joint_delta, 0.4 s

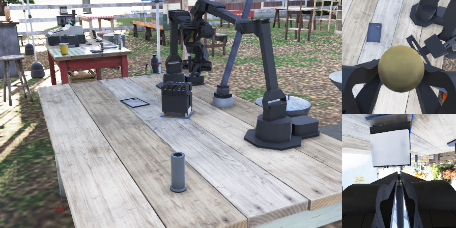R joints 99 3 130 -101 54 -49, 155 -44 161, 70 66 -29, -69 72 -1, 4. L joints 79 15 57 0 78 -1, 162 -44 312, 9 -48 -87, -98 -18 -1, 35. Camera 897 1484 525, -36 -88 -31, -92 39 -2

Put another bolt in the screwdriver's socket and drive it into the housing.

R500501500503500518496 L500501502500497500490
